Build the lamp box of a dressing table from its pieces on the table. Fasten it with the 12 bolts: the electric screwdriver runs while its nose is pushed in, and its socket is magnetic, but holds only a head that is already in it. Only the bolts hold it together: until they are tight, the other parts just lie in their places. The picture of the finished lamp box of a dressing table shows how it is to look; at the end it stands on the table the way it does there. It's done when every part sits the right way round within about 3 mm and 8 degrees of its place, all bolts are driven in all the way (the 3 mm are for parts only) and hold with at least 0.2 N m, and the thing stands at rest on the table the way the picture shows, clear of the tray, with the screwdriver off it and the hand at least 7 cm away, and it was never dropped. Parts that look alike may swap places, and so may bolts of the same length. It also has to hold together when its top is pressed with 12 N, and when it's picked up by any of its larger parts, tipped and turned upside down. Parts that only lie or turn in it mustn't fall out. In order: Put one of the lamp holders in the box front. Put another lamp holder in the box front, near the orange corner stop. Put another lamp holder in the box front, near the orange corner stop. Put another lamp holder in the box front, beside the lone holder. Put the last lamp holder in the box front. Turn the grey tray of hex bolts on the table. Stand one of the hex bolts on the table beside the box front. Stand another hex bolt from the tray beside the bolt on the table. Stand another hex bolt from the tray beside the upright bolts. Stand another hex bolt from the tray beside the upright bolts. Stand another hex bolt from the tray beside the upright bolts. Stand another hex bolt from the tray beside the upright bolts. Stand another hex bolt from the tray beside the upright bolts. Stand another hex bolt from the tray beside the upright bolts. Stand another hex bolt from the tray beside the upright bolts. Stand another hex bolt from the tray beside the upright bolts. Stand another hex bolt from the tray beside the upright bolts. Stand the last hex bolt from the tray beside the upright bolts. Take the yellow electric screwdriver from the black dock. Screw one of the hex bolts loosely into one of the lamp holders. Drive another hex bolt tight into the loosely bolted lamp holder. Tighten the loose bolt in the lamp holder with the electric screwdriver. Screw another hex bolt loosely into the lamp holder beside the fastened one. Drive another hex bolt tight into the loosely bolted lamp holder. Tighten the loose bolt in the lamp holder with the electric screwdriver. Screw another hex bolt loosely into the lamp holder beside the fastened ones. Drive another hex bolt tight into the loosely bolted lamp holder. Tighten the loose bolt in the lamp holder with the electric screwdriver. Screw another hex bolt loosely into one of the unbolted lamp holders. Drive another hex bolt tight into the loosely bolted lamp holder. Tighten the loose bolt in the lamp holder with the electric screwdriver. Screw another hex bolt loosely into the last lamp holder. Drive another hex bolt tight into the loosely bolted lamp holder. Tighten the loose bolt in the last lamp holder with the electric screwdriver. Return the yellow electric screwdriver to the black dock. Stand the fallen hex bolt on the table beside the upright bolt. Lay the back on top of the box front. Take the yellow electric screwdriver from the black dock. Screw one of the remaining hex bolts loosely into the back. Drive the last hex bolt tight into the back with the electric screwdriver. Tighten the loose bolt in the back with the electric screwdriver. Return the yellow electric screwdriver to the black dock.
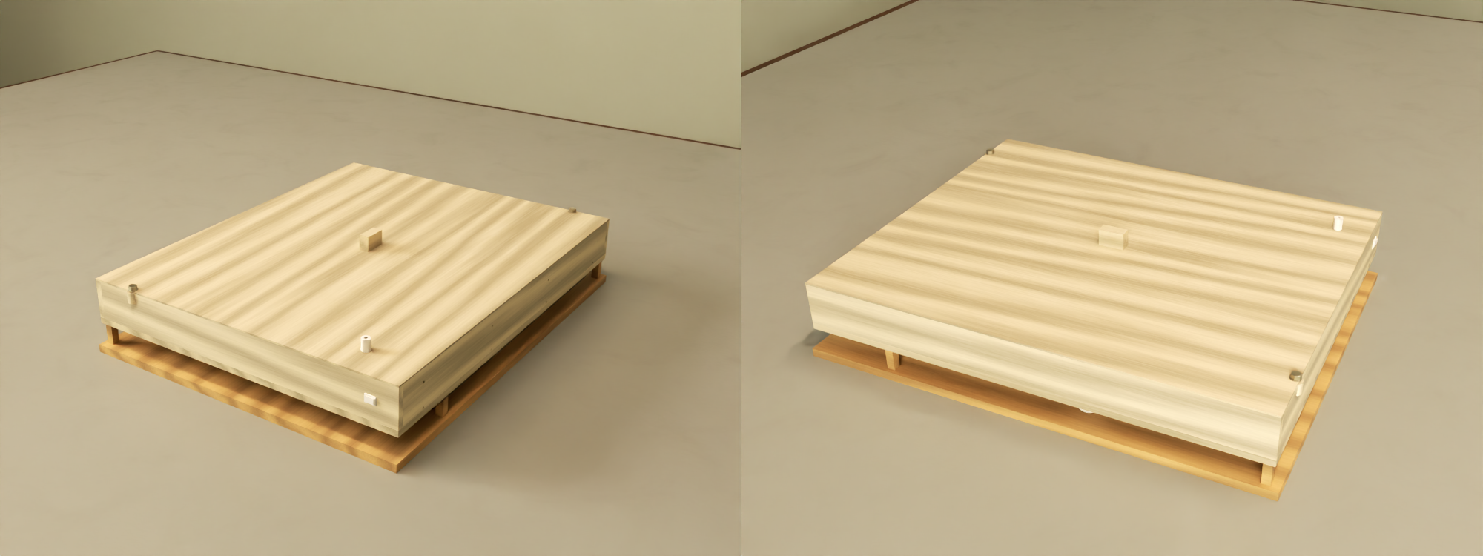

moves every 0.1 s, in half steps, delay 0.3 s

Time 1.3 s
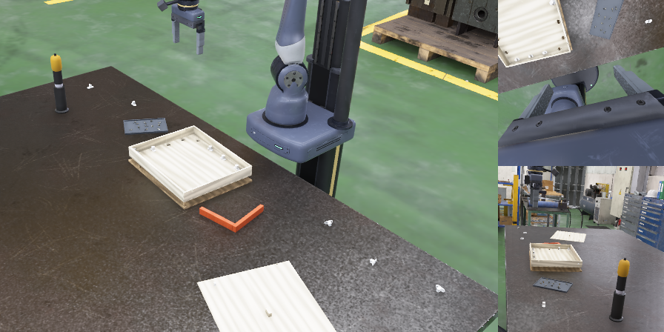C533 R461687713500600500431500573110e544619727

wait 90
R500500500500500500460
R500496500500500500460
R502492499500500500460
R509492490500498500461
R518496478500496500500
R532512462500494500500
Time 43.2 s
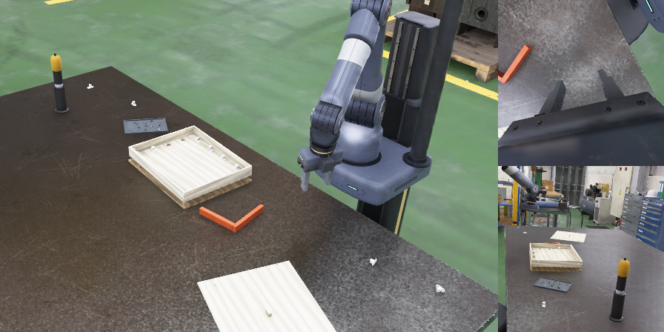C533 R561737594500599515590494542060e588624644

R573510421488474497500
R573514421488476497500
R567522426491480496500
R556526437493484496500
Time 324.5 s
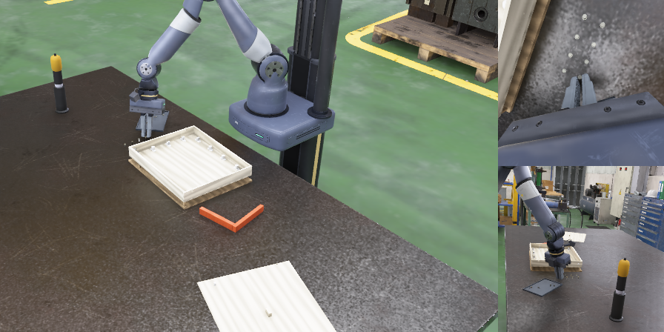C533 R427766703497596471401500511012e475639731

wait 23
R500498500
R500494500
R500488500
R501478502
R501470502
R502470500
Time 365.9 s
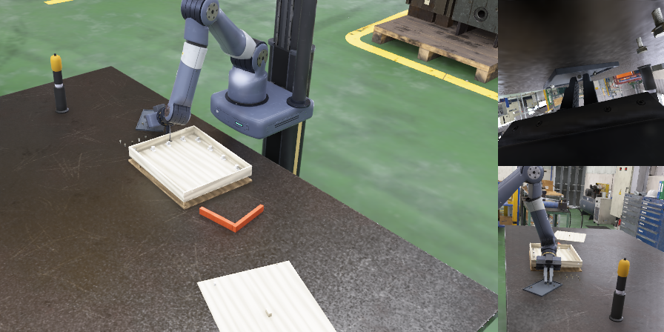C533 R427764726452554569418500443011e471652708

hold
hold
hold
hold
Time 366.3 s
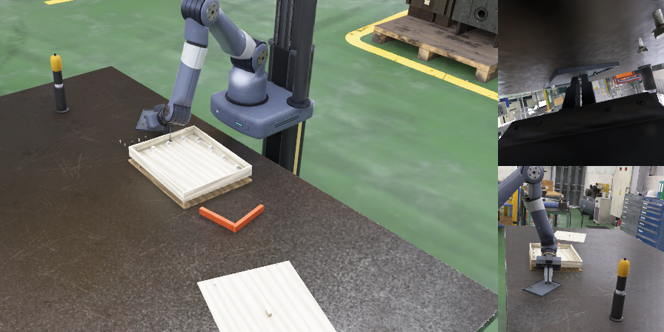C533 R427764726452553569418500443006e471652708

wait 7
R501498502
hold
R500494502
R500490502
R500484502
R498480500498500500500
R489482487488506499500
R476486474478514497500
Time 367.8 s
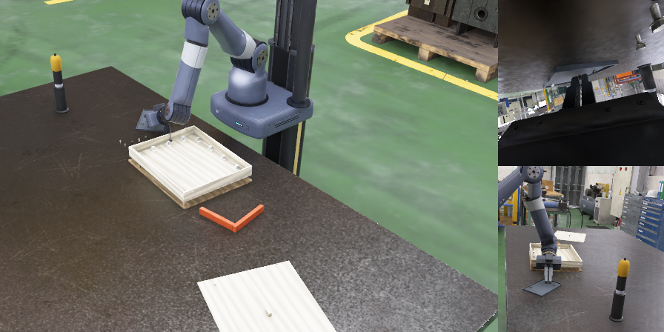C533 R427763726452553569418500443006e472652708

R461490458466522494500
R453496446455526491500
R451498441451524490500
R449498438448524487500
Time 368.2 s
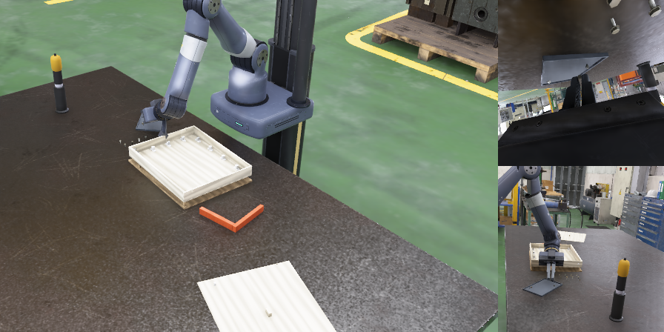C533 R425759723456560567415497447006e472647713

R454500442446522485500
R460502445446520485500
R469504451446518485500
R477504457444516484500
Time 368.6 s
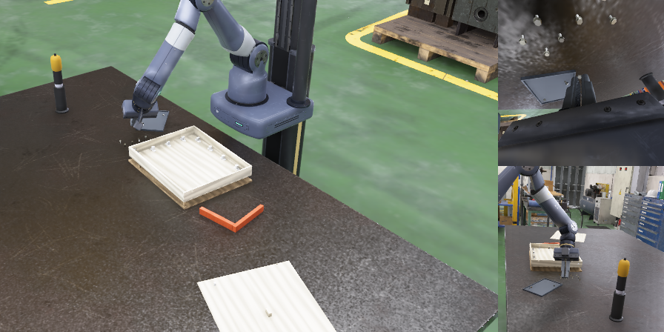C533 R414759711473583548406488467006e468644721

R489502469444518486500
R503504480446520487500
R518506494449524488500
R530510505457524490500
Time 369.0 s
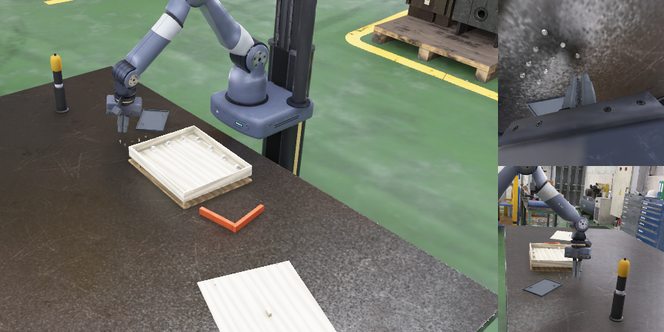C533 R407760699488598513402490486006e463643728

R530514511471520491500
R522516511485512494500
R513516507493506496500
R505514503
